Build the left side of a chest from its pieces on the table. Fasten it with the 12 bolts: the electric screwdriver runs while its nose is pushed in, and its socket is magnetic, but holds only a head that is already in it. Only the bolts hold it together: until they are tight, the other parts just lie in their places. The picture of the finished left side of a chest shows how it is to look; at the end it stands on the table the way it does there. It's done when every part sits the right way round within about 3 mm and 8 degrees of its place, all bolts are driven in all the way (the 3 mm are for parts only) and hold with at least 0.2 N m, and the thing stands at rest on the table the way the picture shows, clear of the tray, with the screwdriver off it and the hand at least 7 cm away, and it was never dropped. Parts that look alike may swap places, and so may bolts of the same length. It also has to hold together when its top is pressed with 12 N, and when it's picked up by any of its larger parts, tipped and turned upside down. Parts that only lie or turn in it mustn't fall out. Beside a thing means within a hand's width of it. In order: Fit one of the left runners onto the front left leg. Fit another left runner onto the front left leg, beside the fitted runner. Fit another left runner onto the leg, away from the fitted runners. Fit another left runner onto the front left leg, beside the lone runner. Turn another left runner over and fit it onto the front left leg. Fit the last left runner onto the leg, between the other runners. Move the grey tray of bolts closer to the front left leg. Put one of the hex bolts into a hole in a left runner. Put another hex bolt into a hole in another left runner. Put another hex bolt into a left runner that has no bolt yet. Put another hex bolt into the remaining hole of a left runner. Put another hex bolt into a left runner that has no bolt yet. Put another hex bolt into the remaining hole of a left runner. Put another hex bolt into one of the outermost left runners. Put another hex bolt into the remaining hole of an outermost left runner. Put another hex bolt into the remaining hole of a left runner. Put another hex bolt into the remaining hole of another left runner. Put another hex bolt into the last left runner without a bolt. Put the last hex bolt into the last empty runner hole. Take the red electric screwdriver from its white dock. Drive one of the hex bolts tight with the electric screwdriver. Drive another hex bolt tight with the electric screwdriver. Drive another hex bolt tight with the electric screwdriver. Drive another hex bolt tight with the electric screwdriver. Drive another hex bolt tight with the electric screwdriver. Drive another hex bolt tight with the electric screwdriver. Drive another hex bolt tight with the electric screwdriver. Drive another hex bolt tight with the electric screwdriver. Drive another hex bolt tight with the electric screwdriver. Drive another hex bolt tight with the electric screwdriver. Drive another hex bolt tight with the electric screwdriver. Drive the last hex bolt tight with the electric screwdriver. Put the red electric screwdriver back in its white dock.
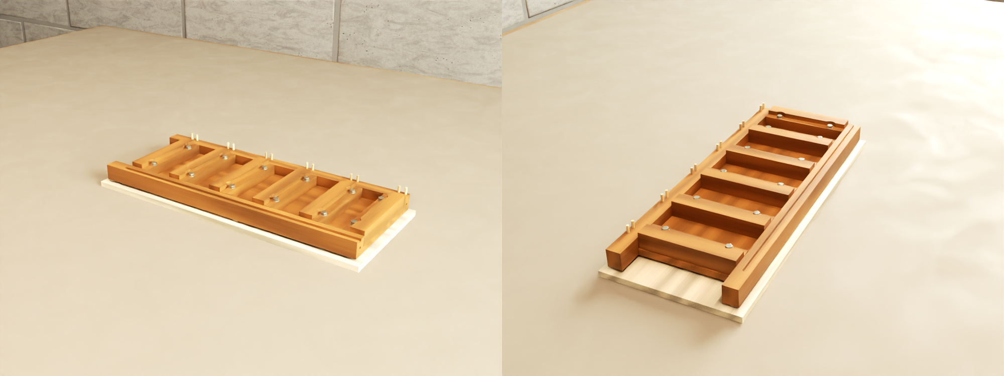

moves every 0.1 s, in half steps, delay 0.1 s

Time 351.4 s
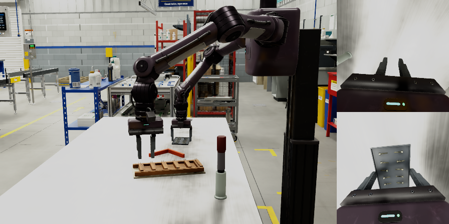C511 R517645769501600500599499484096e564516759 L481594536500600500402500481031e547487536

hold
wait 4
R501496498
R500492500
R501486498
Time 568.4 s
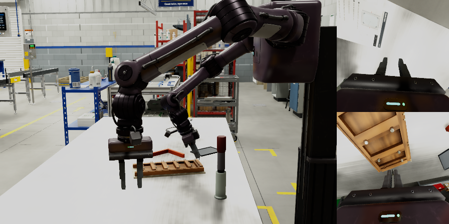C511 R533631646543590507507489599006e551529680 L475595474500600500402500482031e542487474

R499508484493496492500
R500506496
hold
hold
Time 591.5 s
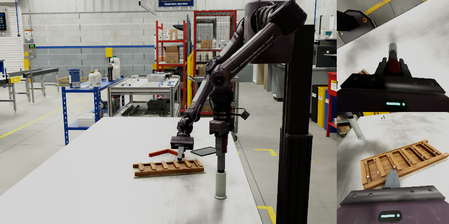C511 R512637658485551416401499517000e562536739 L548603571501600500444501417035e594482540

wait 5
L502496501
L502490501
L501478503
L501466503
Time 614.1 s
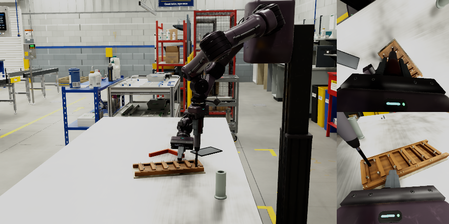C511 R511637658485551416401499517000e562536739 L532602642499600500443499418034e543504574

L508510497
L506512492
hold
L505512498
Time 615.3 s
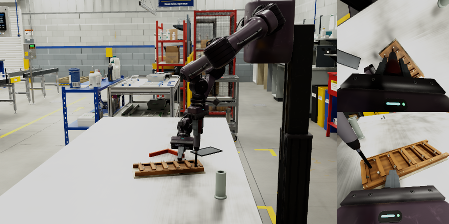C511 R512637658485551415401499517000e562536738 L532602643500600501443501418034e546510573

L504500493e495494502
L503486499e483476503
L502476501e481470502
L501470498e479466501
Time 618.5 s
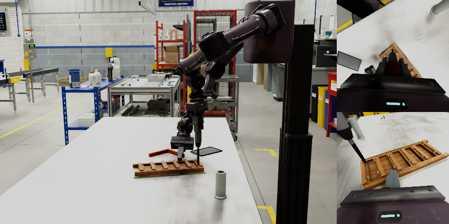C511 R512637658485551416401499517000e562536738 L533597641507600496443500418034e542505576

L503508499
L503510499
hold
L503508499
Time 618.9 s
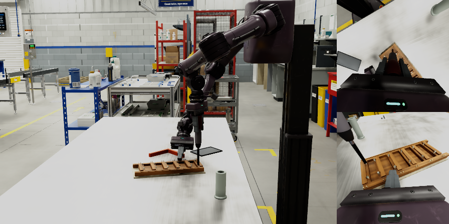C511 R512637658485551416401499517000e562536738 L533598641507600496443501418034e542505576

L503510499
hold
L504512500
hold
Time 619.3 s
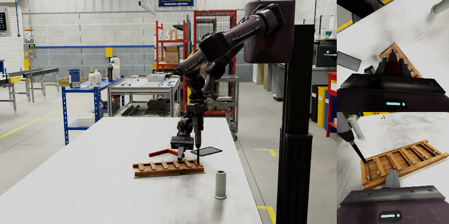C511 R512637658485551416401499517000e562536738 L533598641507600496443501418034e542505576

hold
L503510499500500500500
hold
L503512499
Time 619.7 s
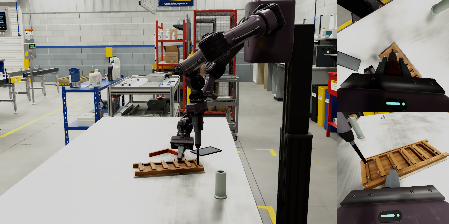C511 R512637658485551416401499517000e562536738 L533599641507600496443500418034e542505576

hold
hold
hold
hold
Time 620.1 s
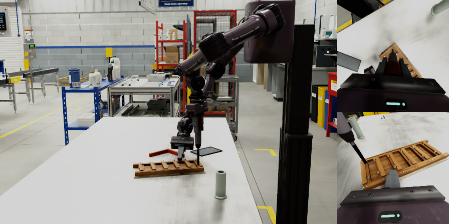C511 R512637658485551416401499517000e562536738 L533599641507600496443500418034e542505577

L504512497
hold
hold
hold
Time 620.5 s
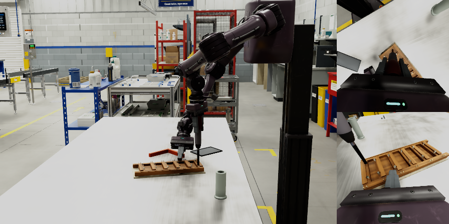C511 R512637658485551416401499517000e562536738 L533599641507600496443500418034e542505576

L503512499
hold
hold
hold
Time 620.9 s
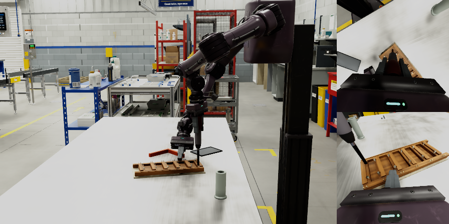C511 R512637658485551416401499517000e562536738 L533599641507600496443500418034e542506577

hold
L504512497
hold
hold
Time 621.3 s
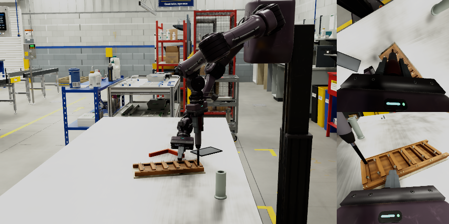C511 R512637658485551416401499517000e562536738 L533599641507600496443500418034e542506577

L503512499
hold
hold
hold
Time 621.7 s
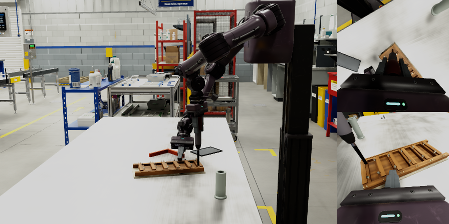C511 R512637658485551416401499517000e562536738 L533599641507600496443500418034e542506577

L504512497
hold
hold
L503512499
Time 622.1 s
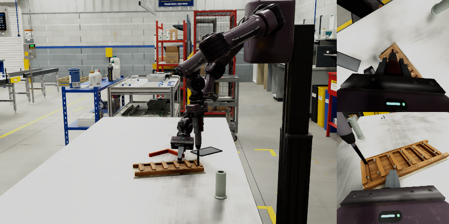C511 R512637658485551416401499517000e562536738 L533600641507600496443500418034e542506576

hold
L503514499
L504512497
hold
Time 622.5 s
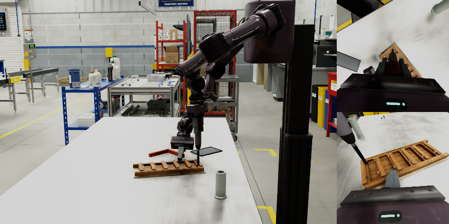C511 R512637658485551416401499517000e562536738 L533600641507600496444500417034e542506577

hold
hold
hold
hold
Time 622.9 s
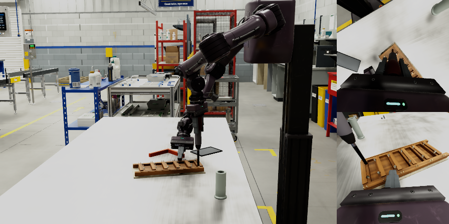C511 R512637658485551416401499517000e562536738 L533600641506600496443500418034e542506576

hold
Le540566495
hold
hold
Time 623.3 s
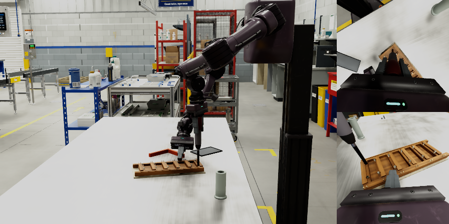C511 R512637658485551416401499517000e562536738 L533600641506600495443500417034e545511576

hold
hold
hold
hold
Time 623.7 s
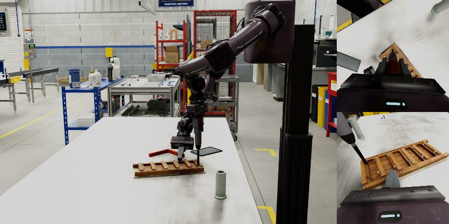C511 R512637658485551416401499517000e562536738 L533600641506600496443500418034e547513576

hold
hold
hold
hold
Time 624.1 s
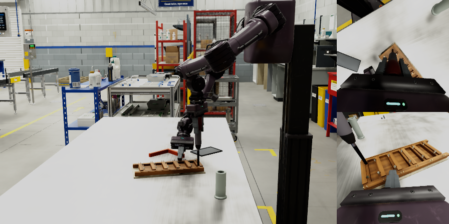C511 R512637658485551416401499517000e562536738 L533600641506600496443500418034e547513576

hold
hold
hold
hold
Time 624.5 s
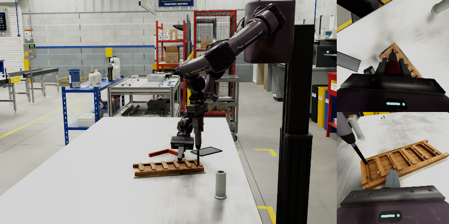C511 R512637658485551416401499517000e562536738 L533600641506600496443500418034e547513576

hold
hold
hold
hold
hold
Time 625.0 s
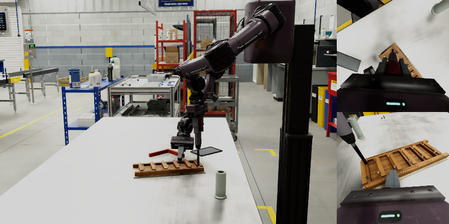C511 R512637658485551416401499517000e562536738 L533600641506600496443500418034e547513576

hold
hold
hold
hold
hold
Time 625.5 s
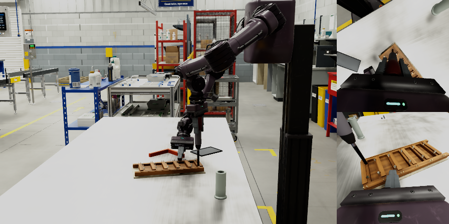C511 R512637658485551416401499517000e562536738 L533600641506600496443500418034e547513576

hold
hold
hold
hold
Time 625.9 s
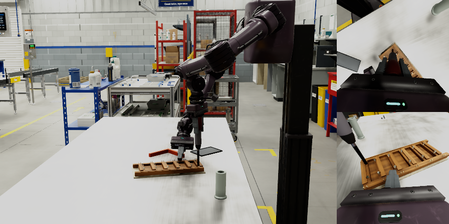C511 R512637658485551416401499517000e562536738 L533600641506600496443500418034e547513576

hold
hold
L503508499
L503504499
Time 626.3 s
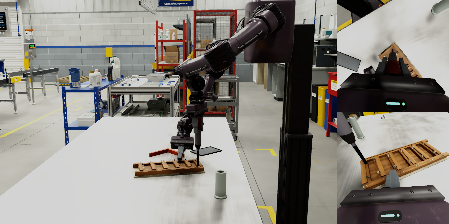C511 R512637658485551416401499517000e562536738 L533600641506600496443500418034e547513576

L503496499e493488501
L504484497e485474499
L501476498e482468500
L490472497e480464504
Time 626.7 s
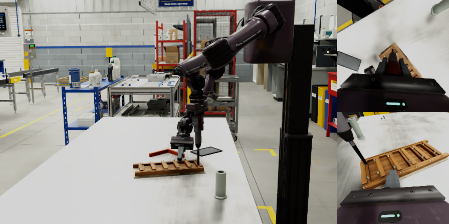C511 R511637658485551416401499517000e562536739 L533598641507600496443500418034e545511575

L479478497e480464504
L471490495e482468505
L470496494e483472507
L478500496
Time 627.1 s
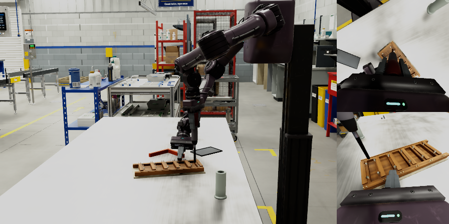C511 R511637658485551416401499517000e562536739 L528594640507600496443500418034e541503575

L490502497e493488505
hold
hold
hold
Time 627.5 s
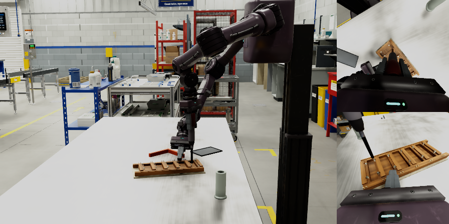C511 R511637658485551416401499517000e562536738 L525595639507600496443500418034e540500576

hold
hold
hold
hold
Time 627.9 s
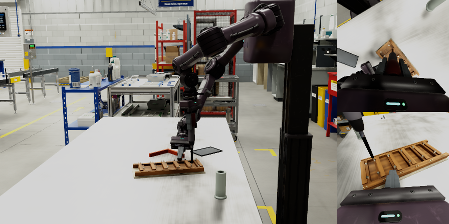C511 R511637658485551416401499517000e562536738 L525595639507600496443500418034e540500576

hold
hold
hold
hold
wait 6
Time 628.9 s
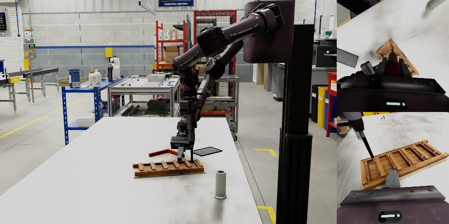C511 R511637658485551416401499517000e562536738 L525595639507600496443500418034e540500576

hold
hold
hold
hold
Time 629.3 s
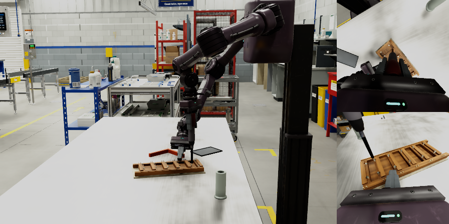C511 R511637658485551416401499517000e562536738 L525595639507600496443500418034e540500576

hold
hold
hold
hold
hold
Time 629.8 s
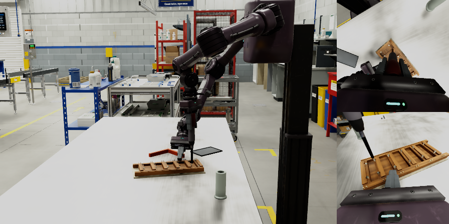C511 R511637658485551416401499517000e562536738 L525595639507600496443500418034e540500576

hold
hold
hold
hold
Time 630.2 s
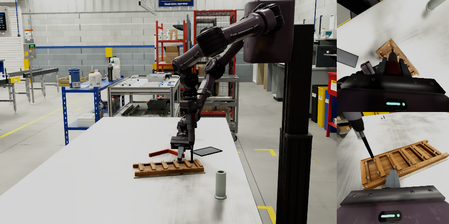C511 R511637658485551416401499517000e562536738 L525595639507600496443500418034e540500576

hold
hold
hold
hold
hold
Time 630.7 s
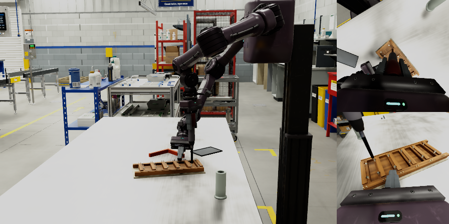C511 R511637658485551416401499517000e562536738 L525595639507600496443500418034e540500576

hold
hold
hold
hold
hold
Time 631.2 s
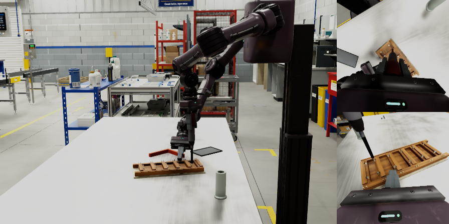C511 R511637658485551416401499517000e562536738 L525595639507600496443500418034e540500576

hold
hold
hold
hold
hold
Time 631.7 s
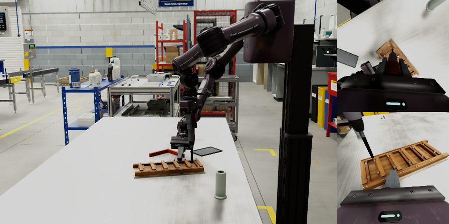C511 R511637658485551416401499517000e562536738 L525595639507600496443500418034e540500576

hold
hold
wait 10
L499502502
L498508504
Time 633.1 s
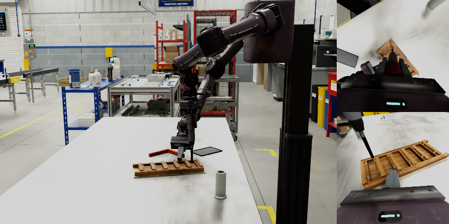C511 R511637658485551416401499517000e562536738 L525595639507600496443500418034e540500576

L499510502
L502510501
L502510501
hold
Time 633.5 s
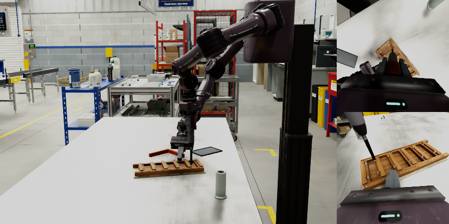C511 R511637658485551416401499517000e562536738 L525597640506600496443500418034e540501577

L503508499
hold
L503510499
L503510499
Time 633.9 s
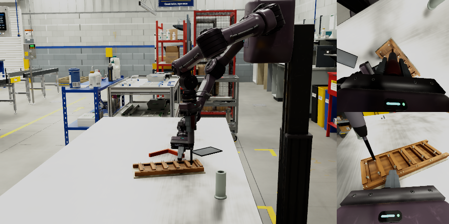C511 R512637658485551416401499517000e562536738 L525598640507600496443501418034e540502577

L503510499
L503510499
hold
L503510499
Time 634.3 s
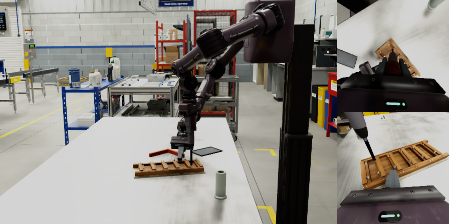C511 R512637658485551416401499517000e562536738 L525598640507600496443501418034e540502578

L503512499
hold
L504512497
hold
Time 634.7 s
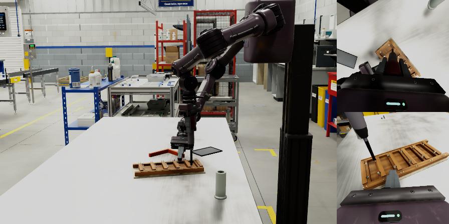C511 R512637658485551416401499517000e562536738 L525599640507600496443500418034e540502578

hold
L503512499
hold
L504512497
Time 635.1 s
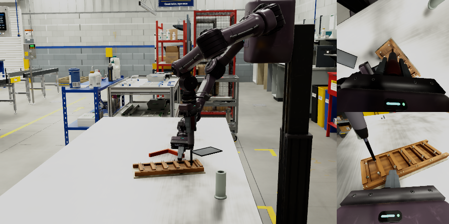C511 R512637658485551416401499517000e562536738 L525599640507600496443500418034e540502578

L504512497
hold
hold
L503512499
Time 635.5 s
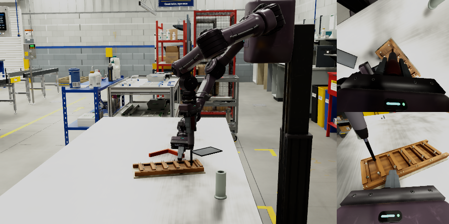C511 R512637658485551416401499517000e562536738 L525599640507600496443501418034e540502578

hold
L504514497
hold
L504512497
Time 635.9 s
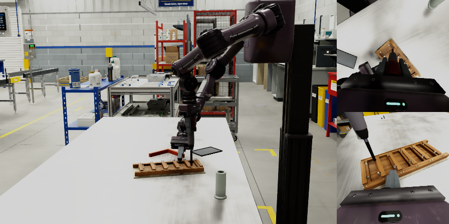C511 R512637658485551416401499517000e562536738 L525599640507600496443501418034e540502578

hold
L503512499
hold
hold
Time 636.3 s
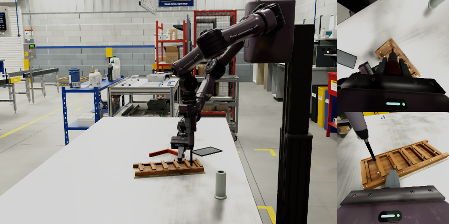C511 R512637658485551416401499517000e562536738 L525599640507600496443500418034e540502578

hold
L504512497
hold
L503512499
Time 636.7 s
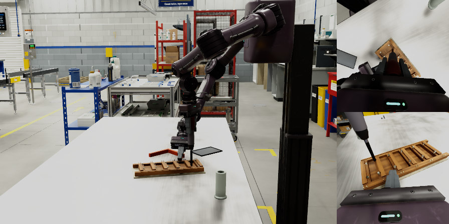C511 R512637658485551416401499517000e562536738 L525599640507600496443500418034e540502578

L503512499
hold
hold
hold
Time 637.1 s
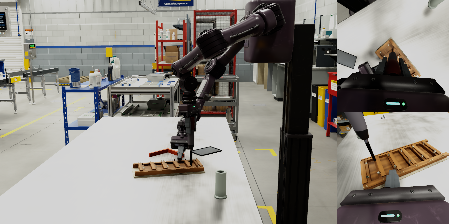C511 R512637658485551416401499517000e562536738 L525599640507600496443500418034e540502578

L504512497
hold
L503512499
hold
